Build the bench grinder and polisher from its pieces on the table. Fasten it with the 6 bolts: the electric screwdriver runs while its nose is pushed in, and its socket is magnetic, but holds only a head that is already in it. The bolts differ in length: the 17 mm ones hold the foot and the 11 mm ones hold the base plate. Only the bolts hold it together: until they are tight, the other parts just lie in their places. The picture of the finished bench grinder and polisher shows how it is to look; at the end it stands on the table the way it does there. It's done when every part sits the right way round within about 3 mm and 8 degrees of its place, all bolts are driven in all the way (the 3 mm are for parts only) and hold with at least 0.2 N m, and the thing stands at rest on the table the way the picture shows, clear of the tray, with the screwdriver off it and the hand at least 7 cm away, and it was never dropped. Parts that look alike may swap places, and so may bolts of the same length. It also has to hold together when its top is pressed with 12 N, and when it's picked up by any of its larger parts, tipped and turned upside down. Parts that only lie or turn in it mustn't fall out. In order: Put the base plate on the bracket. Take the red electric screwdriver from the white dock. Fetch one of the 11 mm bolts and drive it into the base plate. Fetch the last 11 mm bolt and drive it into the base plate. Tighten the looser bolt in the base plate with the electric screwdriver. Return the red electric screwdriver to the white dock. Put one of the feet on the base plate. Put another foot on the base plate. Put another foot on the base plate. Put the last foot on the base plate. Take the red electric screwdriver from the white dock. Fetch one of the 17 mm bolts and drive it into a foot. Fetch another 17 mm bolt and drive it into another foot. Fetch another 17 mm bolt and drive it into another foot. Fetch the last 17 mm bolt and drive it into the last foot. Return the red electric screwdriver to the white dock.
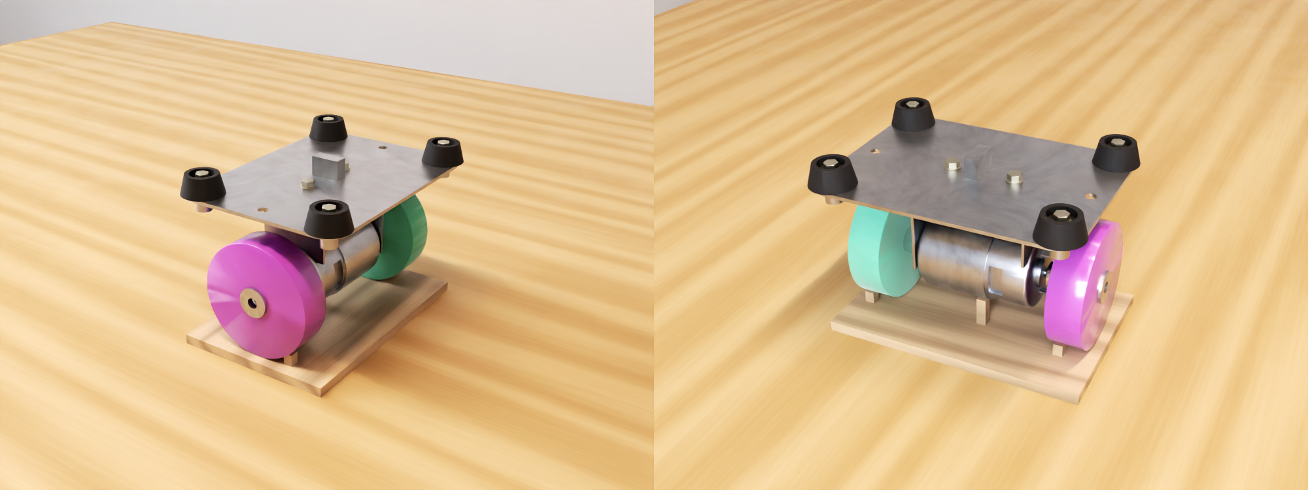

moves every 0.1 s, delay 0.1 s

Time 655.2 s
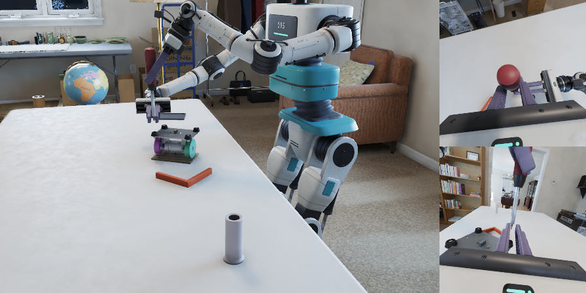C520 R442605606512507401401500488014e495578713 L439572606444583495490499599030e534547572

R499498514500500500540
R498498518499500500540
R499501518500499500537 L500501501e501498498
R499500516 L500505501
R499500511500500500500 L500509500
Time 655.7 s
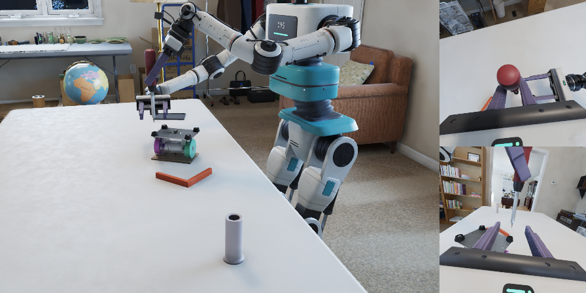C520 R441603614512507401401499488070e495579720 L439574606444582494489500599030e534547572

R500501507 L501512500
L502513500
L502512500
L501508501
L500503501
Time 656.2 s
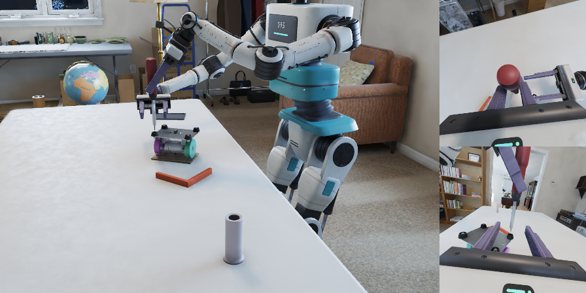C520 R441604617512507401401500488070e495579722 L439580606443582494489500599030e536551571

hold
L501500500
hold
hold
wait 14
L499500501
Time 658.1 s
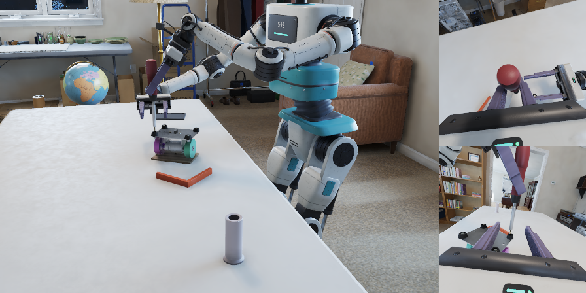C520 R441604617512507401401500488070e495579722 L439582606443582494489500599030e536551571

L499501501
L499501501
L500502500
L500502500
L501501500
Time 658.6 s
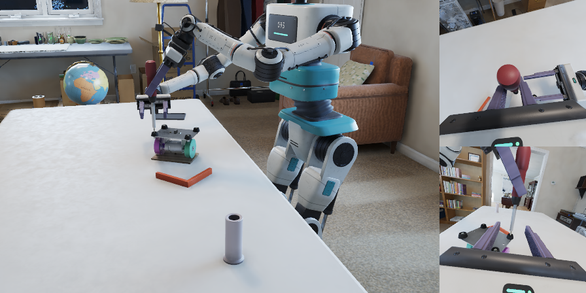C520 R441604617512507401401500488070e495579722 L439583606443582494489500599030e536552571

L501501500
L501501500
L500501500
L500501500
L501501500
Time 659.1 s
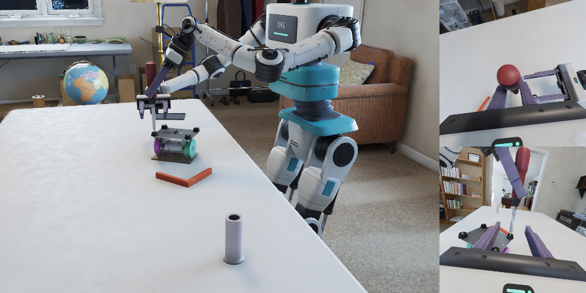C520 R441604617512507401401500488070e495579722 L439584606443582494489500599030e536553571

L501501500
hold
L500501501
L500501501
L501501500
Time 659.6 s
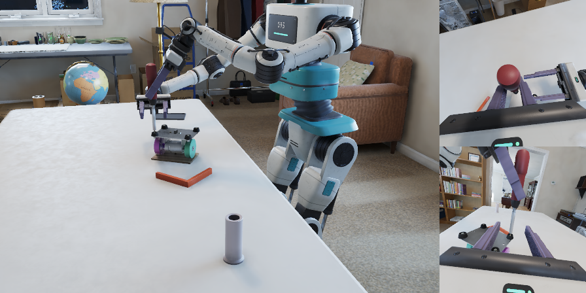C520 R441604617512507401401500488070e495579722 L439585606444582494489500599030e536553571

L501500500
L500501500
L500501500
L500501500
L500501500
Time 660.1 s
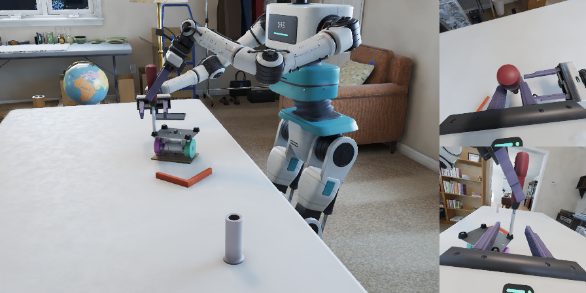C520 R441604617512507401401500488070e495579722 L439586606443582494489500599030e537554571

L500499500
hold
hold
hold
hold
hold
hold
hold
L500500500
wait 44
L500501500
L500503500
L500504500
hold
L500504499
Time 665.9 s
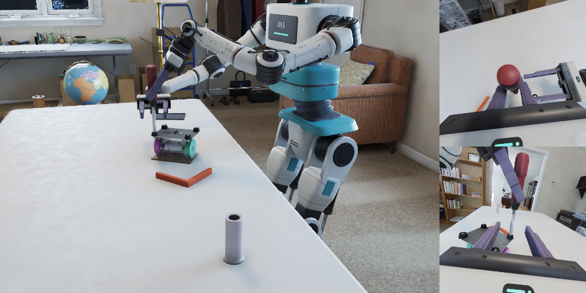C520 R441604617512507401401499488070e495579722 L439586606443582494489500599030e537554571

L500505499
hold
hold
hold
L500504500
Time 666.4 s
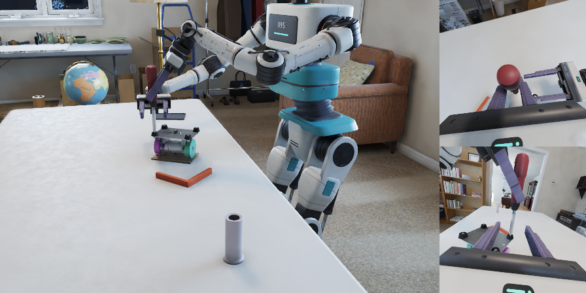C520 R441604617512507401401499488070e495579722 L439587606443582494490500599030e537554571

hold
L500505500e501512506
R500500503500500500509
R500499510
R500498520500500500518
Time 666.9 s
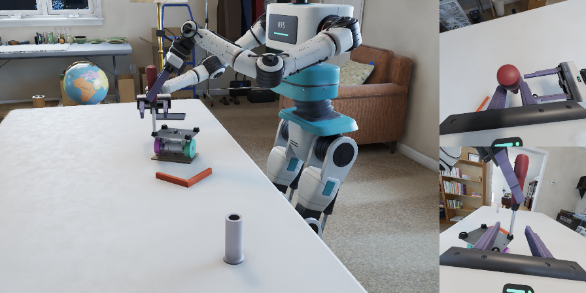C520 R441604617512507401401499488070e495579723 L439587606443582494489500599030e537557572

R500497529 L500505499
R501497534500500500515e508505526
R502496535
R503496536500499500509 L500505500
R502496536
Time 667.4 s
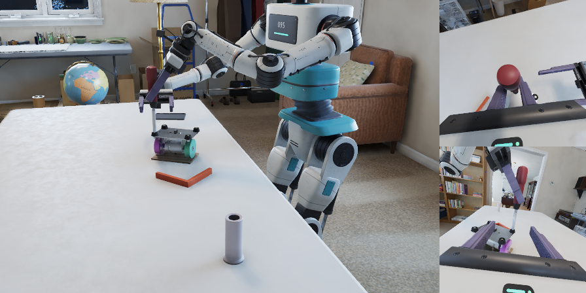C520 R442602633511508401401499489097e499581736 L439587606443582494490500599030e537557572

R501497535500500499505
R500496532
R501496526 L500505499
R500498516
R500499507
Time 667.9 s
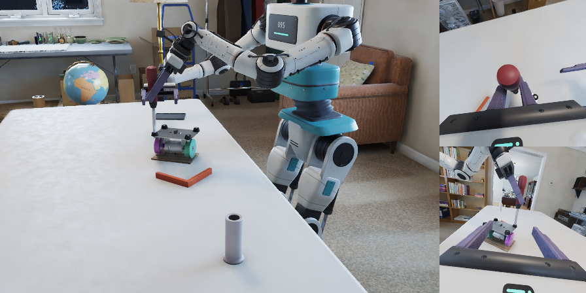C520 R443600651511508401401500489111e503579749 L439588606443582494489500599030e537557572

R499500502
L500505500
hold
hold
L500505499
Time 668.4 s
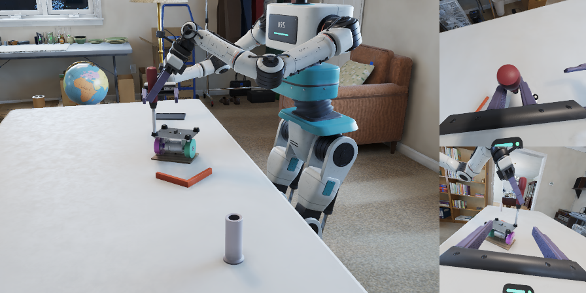C520 R443599653512508401401500488111e503579750 L439588606443582494489500599030e537557572

hold
hold
hold
L499505500
hold
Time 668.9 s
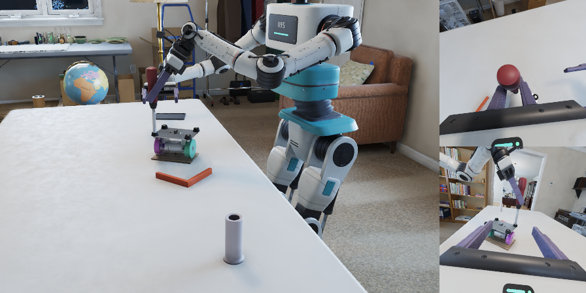C520 R443599653512508401401500488111e503579750 L439588606443582494489500599030e537558572

R500501500 L500505500500500500500
hold
hold
hold
hold
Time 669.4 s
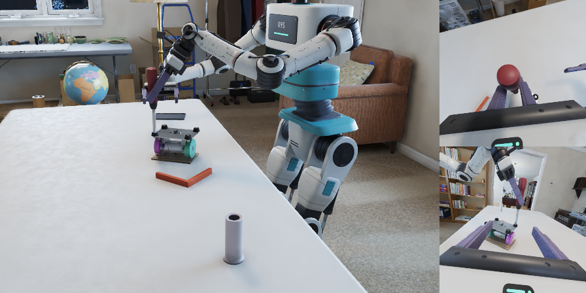C520 R444599653512508401401500488111e503579750 L439588606443582494489500599030e537558572

L500505500
hold
hold
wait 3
L499506499
hold
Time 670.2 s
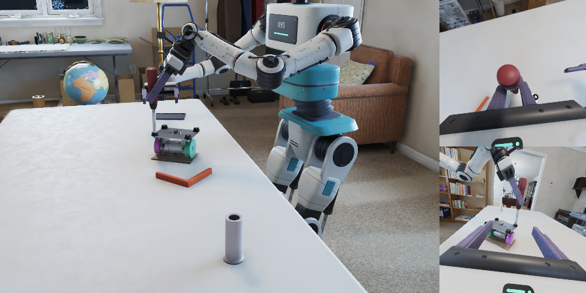C520 R444600653512508401401500488111e503579750 L439588606443582494489500599030e537558572

hold
hold
hold
hold
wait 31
L500503500
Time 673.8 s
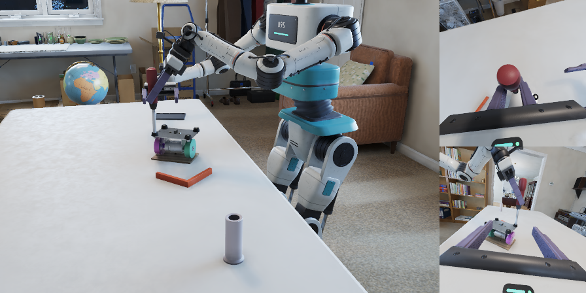C520 R444599653512508401401500488111e503579750 L439589606443582494489500599030e537558572

L500501500
L500499500
L500495499
L501489498
L502481495500499500500
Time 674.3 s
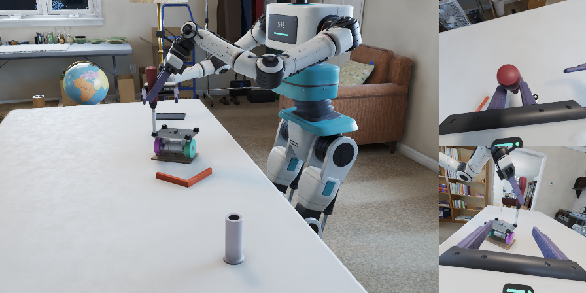C520 R443600653512508401401500488111e503579750 L439588606443582494489500599030e537557572

L507479486500498500500
L511485476500496500500
L515491464500494499500
R500500500 L519496456500493499500
L520499452500492499500
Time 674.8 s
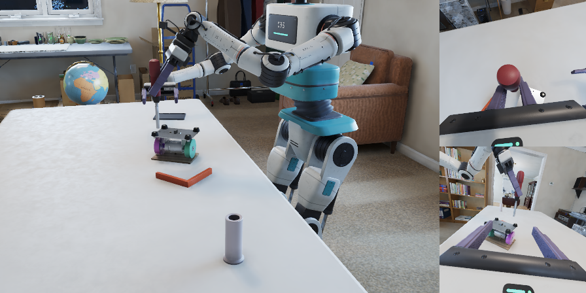C520 R443600653512508401401500488111e503579750 L443580595444582491483500599030e540555566

L520500451500492499500e521500475
L521499452501492499500
L523499453500492499500
L523499453500492499500
L522498452500492499500
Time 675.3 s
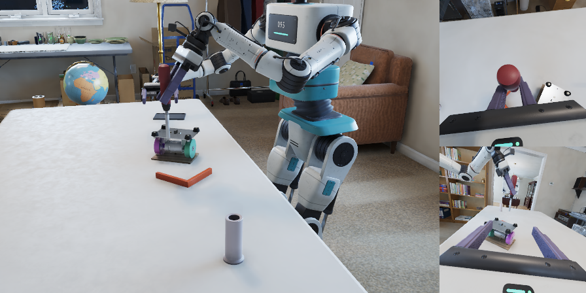C520 R443600653512508401401500488111e503579750 L456580566448583483468499595030e552556552

L522498451500491499500
L522498451500491499500
L521498452500492499500e522495484
L521498453500492499500
L521498453500492500500
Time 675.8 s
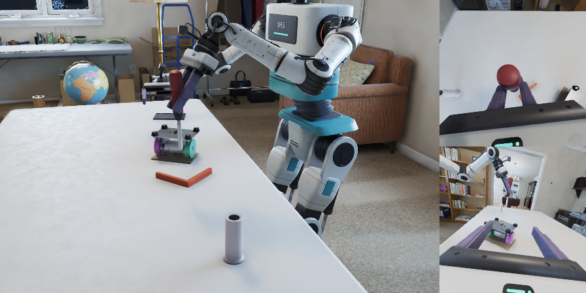C520 R443600653512508401401500488111e503579750 L467580538452584475453500588030e564555543

L522498453500492500500
L522497452499492500500
L521497451499492500500
L520497451499492501500
L521498452499491501500e516493493
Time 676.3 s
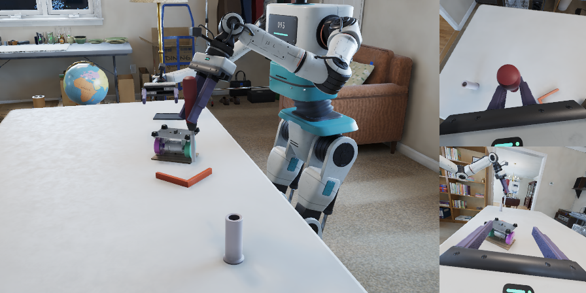C520 R443600653512508401401500488111e503579750 L477579514456584469441500581030e575553537

L522498452498491500500
L522497452498492501500
L522498452499492501500
L523498452499492501500
L522497452499492501500
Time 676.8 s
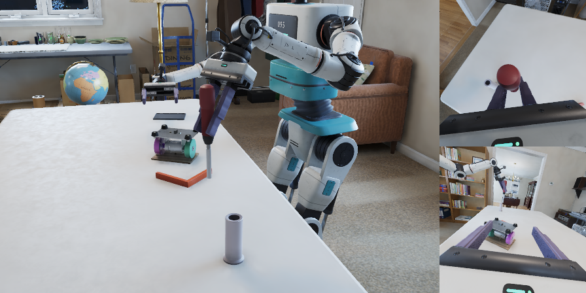C520 R443600653512508401401500488111e503579750 L490578484461583460428500570030e582550534

L521497451499492500500
L520498452499492500500
L520500455498492501500
L517501464498493501500
L513503473499495500500
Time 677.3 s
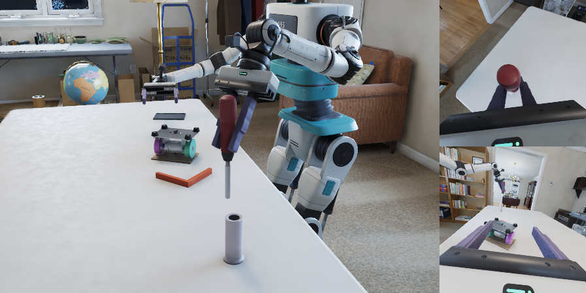C520 R443600653512508401401500488111e503579750 L501579457467582454419500558030e580546533

L507504485499497500500
L502503494
L500502499
hold
hold
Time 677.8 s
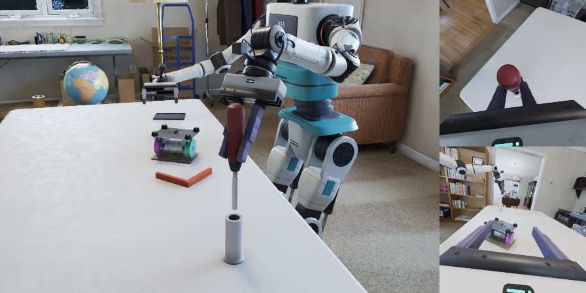C520 R443600653512508401401500488111e503579750 L504581451469582452416500555030e578545534

hold
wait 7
L500501501
L500505502
L500512502
L500519501
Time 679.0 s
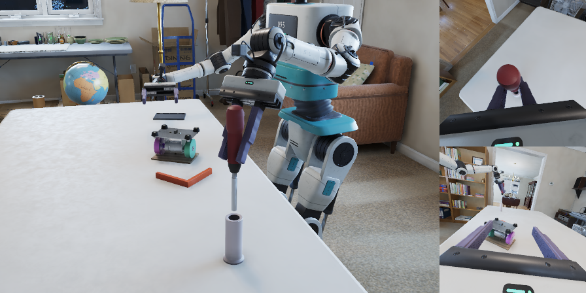C520 R443600653512508401401500488111e503579750 L503582452469582452417500555030e579546534

L500524501
L500526502e507509500
L501527502
L501526501
L500525500
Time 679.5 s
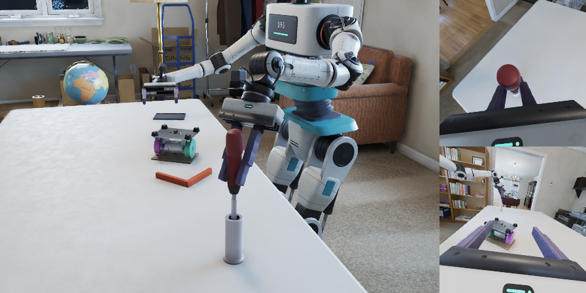C520 R443600653512508401401500488111e503579750 L503596452469582452416500555030e581551534

L500523500
L501519499
L501514500
L500510501
L499506501
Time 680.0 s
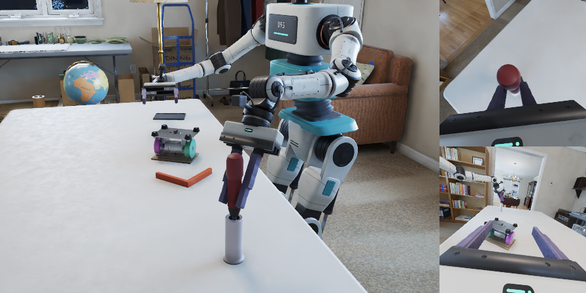C520 R443600653512508401401500488111e503579750 L504608452469582452416500555030e581555535

L499504500
L500502500
hold
hold
hold
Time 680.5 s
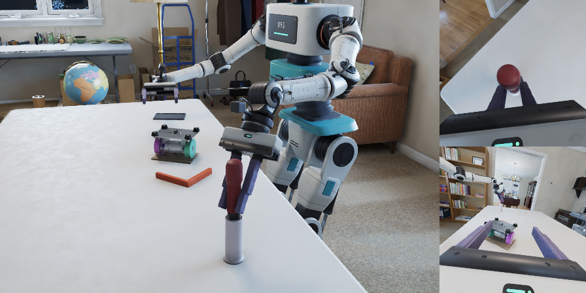C520 R443600653512508401401500488111e503579750 L503611452469582452416500555030e580556536

hold
hold
L500500500501500500528
hold
hold
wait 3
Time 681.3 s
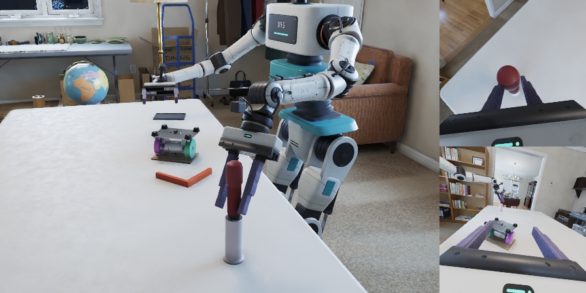C520 R443600653512508401401500488111e503579750 L503611452468582453417500555055e579556536

L501500501
L504498506
L507496511
L510495516
L512494519
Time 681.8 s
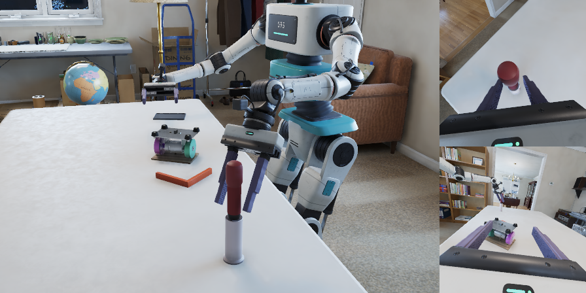C520 R443600653512508401401500488111e503579750 L504610454469582453416500555058e584557535

L513493521
L513493522
L513493521
L511494518
L507496512
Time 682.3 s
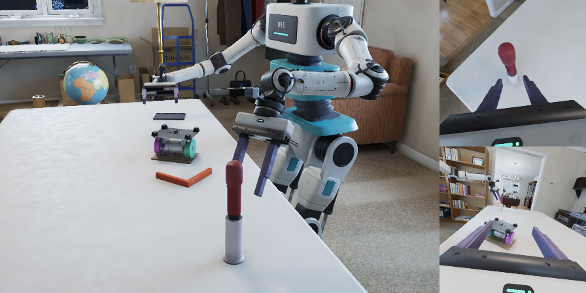C520 R443600653512508401401500488111e503579750 L511606464469582452416500555058e600557532

L503498506
L501500502
L501500500500500500500
hold
L500500500
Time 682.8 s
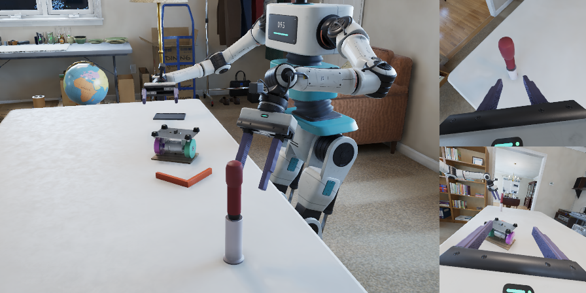C520 R443600653512508401401500488111e503579750 L514605469469582453416500555058e604556532

hold
hold
hold
hold
hold
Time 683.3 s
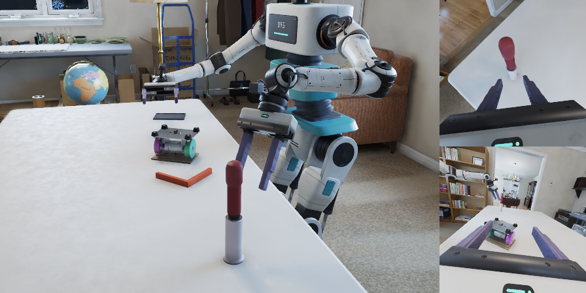C520 R443600653512508401401500488111e503579750 L514605469469582453416500555058e604556532

hold
hold
hold
hold
hold
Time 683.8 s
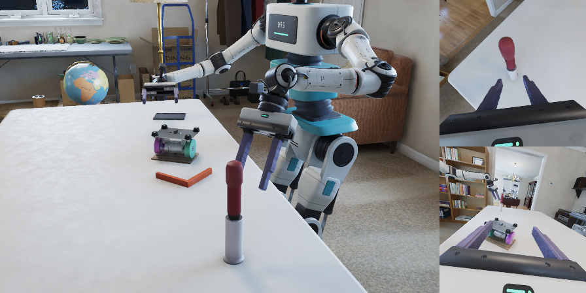C520 R443600653512508401401500488111e503579750 L514605469469582453416500555058e604556532

done
